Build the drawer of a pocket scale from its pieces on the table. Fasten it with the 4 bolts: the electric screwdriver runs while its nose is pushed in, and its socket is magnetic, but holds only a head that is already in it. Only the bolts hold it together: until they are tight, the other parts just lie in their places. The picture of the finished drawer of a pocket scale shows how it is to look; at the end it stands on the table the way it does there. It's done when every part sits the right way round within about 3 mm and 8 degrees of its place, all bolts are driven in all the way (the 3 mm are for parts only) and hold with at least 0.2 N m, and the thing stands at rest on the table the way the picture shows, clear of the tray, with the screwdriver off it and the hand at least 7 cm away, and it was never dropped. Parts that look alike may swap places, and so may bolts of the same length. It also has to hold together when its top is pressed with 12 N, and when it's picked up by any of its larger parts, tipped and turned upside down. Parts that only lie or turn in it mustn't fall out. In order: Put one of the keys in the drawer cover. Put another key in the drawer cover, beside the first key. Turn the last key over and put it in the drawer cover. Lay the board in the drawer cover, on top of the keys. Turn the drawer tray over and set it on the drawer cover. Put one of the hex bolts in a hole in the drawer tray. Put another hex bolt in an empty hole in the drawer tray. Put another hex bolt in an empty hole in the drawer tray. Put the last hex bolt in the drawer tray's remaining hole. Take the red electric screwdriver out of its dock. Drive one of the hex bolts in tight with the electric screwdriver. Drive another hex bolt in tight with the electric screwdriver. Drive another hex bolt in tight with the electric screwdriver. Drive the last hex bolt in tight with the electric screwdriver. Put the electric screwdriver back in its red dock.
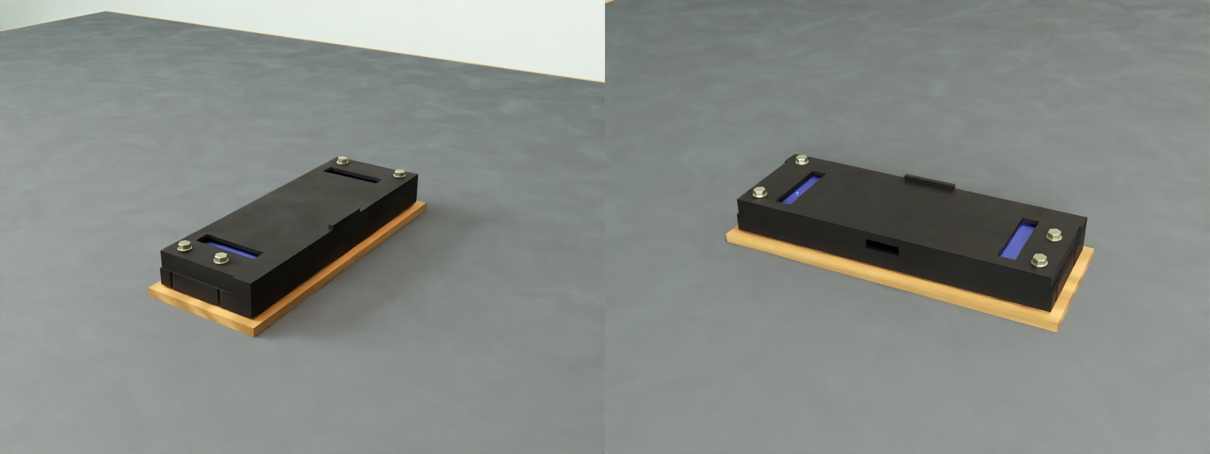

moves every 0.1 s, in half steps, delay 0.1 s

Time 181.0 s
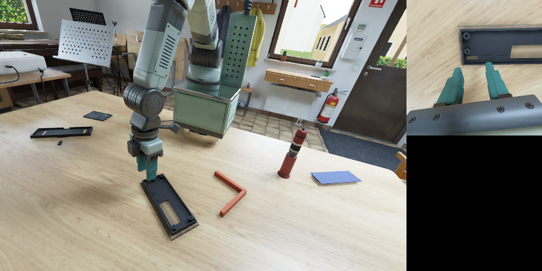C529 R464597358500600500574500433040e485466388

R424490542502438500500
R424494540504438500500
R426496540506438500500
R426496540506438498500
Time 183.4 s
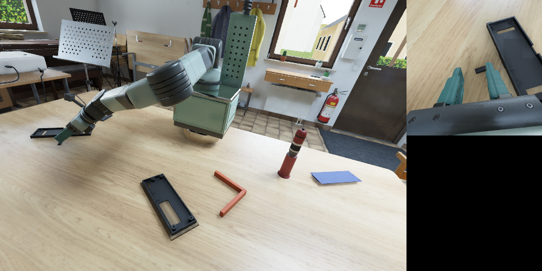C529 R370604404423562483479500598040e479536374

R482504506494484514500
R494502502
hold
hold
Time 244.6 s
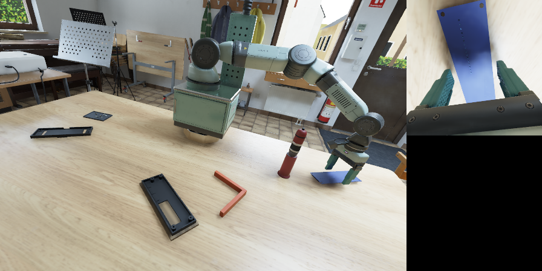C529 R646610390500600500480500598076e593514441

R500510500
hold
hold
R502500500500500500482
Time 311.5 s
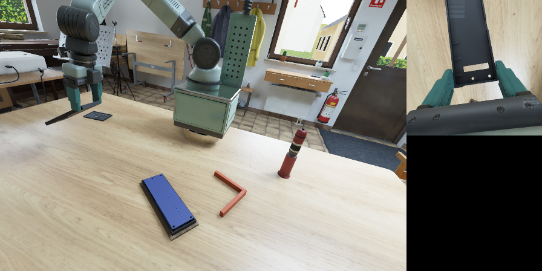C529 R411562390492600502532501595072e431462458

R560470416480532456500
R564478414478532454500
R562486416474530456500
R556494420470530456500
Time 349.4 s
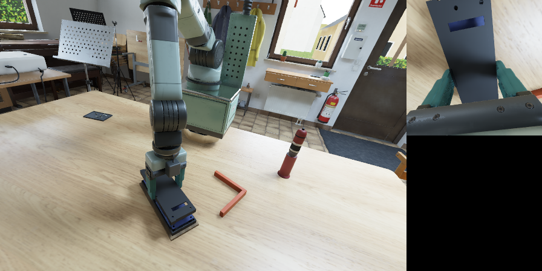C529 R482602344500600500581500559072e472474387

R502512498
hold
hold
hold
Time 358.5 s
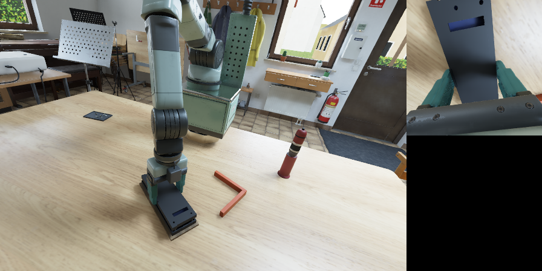C529 R483606344500600500581500559072e473477385

R500504500500498500500
R500500500
hold
hold
hold
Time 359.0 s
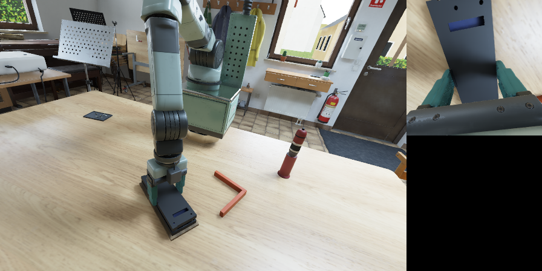C529 R483606344500600500581500559072e473478384

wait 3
R500504500
R500508500
R500508500
R500504500
hold
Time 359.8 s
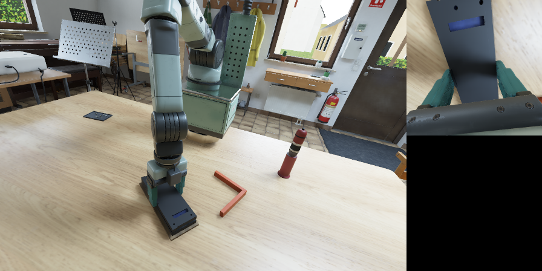C529 R483608344500600500581500559072e473479384

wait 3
R500502500
hold
R500502500
R500502500
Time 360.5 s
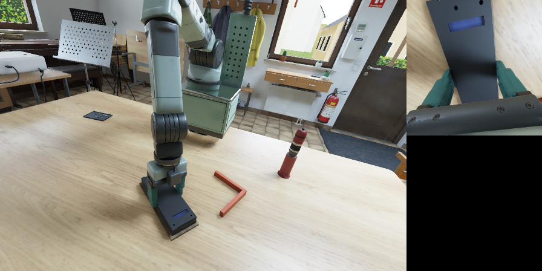C529 R483608344500600500581500559072e473479384

hold
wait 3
R500502500500500500514
R500502500500500500510
hold
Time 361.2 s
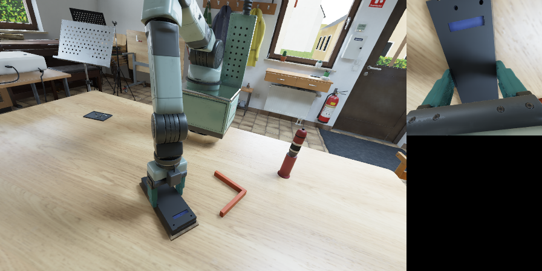C529 R483608344500600500581500559072e473479384

R500500500
hold
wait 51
R500500500500500500503
R500504500
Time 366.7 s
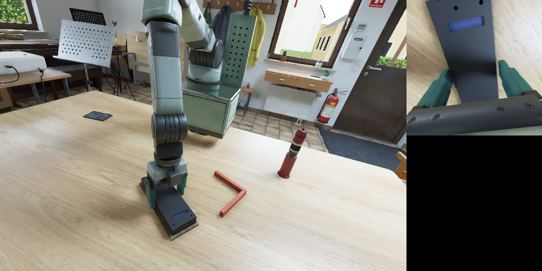C529 R483609344500600500581500559082e473479384

R500508500
R500512502500500500495
R498510502
hold
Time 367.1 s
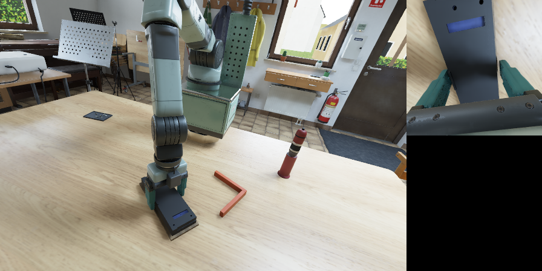C529 R483610344500600500581500559081e473480383

R500502500
R502502500500502500486
hold
R500500500
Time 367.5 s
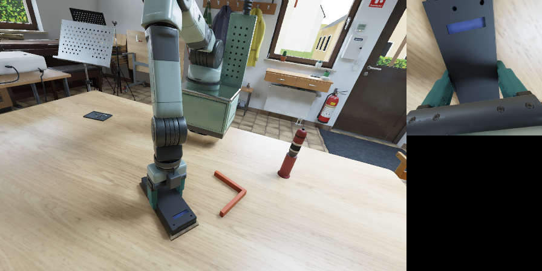C529 R483611344500600500581500559072e474481383

hold
R500500500500500500493
R500500500500500500504
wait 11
R500500500500500500514
R500500500500500500512
hold
hold
hold
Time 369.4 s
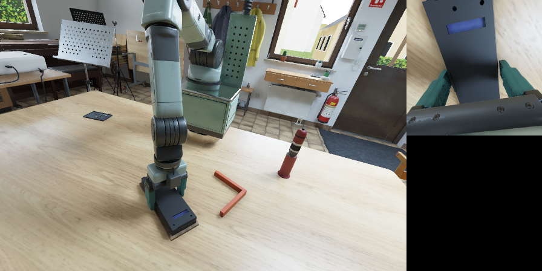C529 R483611344500600500581500559084e474481383

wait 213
R500496500
R502490498
R502480498
R500468500
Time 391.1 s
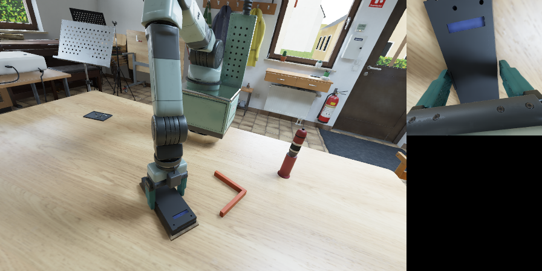C529 R483609344500600500581500559084e474480383

R490460506500500500460
R480456518504502502460
R462460530506504504460e478466530
R448470544510504506460
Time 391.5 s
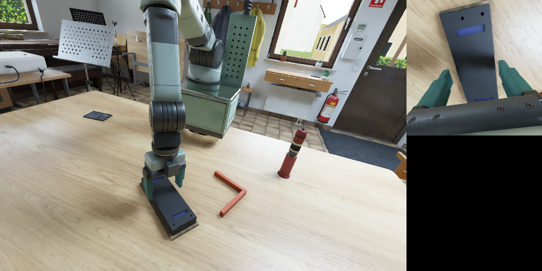C529 R480601347499600501581500558074e472474387

R432480556512504508467
R428486564514506510500
R424488570514506510500
R426490570514506508500
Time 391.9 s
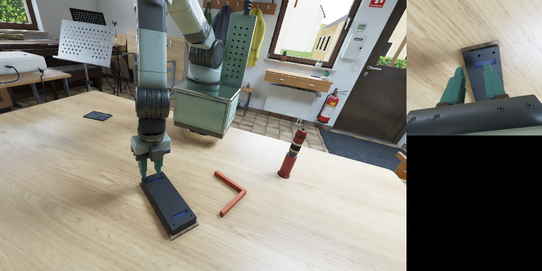C529 R466597359493599510583500555034e468469393

R424490568514506508500
R420492568514506510500
R422494570514506510500
R422496574516506508500
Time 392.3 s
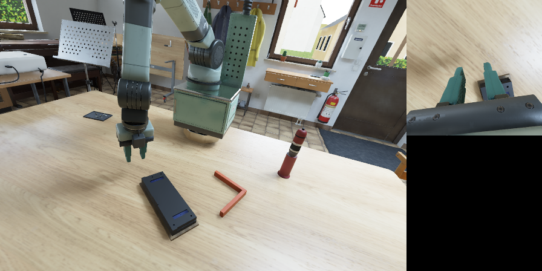C529 R451595373488597520586500552034e463466398

R422496578516506508500e470500522
R426498578514506508500
R426498578514506510500
R426498576516506510500
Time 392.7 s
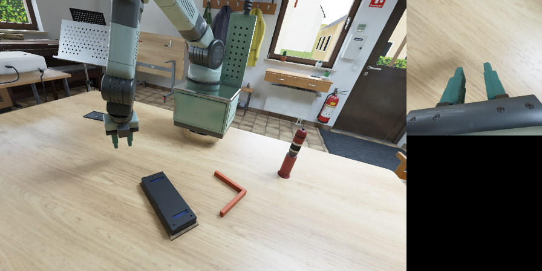C529 R435594389484594531588500548034e457465402

R426500578516506508500
R428500580514506508500
R428500582516506508500
R434502580516506508500
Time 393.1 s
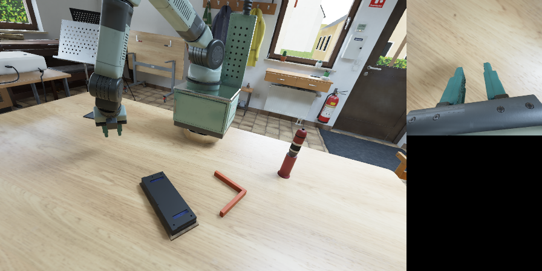C529 R420594406480589541590500544034e452467405

R434504580516506508500
R434504580514506508500e466522514
R430506584516506508500
R428506586516506506500
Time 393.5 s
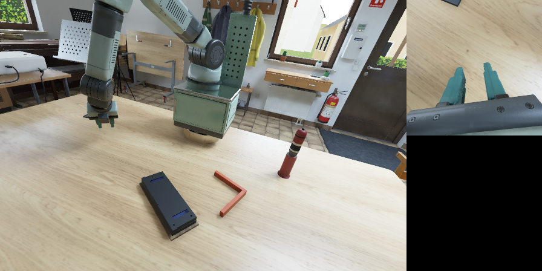C529 R406595423478583552592500540034e446470408

R432508586516506506500
R432508588516506508500
R438510584514504508500
R440512586516506506500
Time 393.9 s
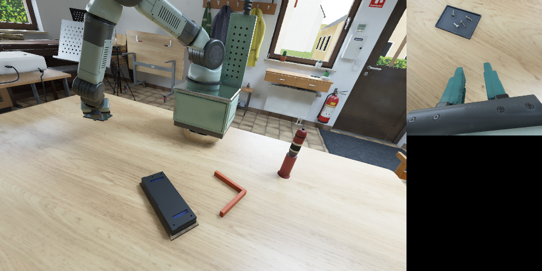C529 R392597441477575562593500536034e439477411

R444514586516506506500
R444514586516506506500
R444514584514504506500
R444514582516504506500
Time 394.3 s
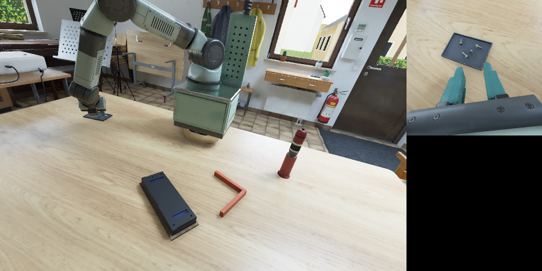C529 R380600459477567571595500531034e431487415

R446516578514504506500
R452518572514504506500
R460516560512504504500
R474512538508502502500
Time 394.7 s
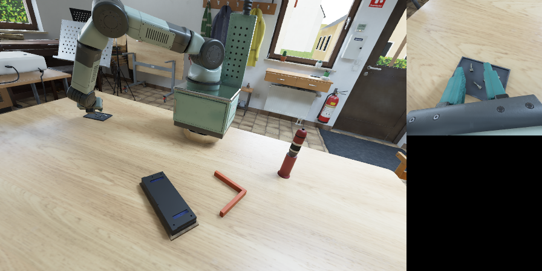C529 R370603476477558578596500528034e424498420

R484506522
R494504510
hold
hold
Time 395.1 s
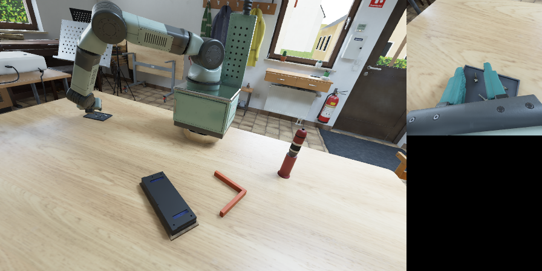C529 R367605480478556580596500527034e422502422

R500500500
hold
R500500500500502500500
hold
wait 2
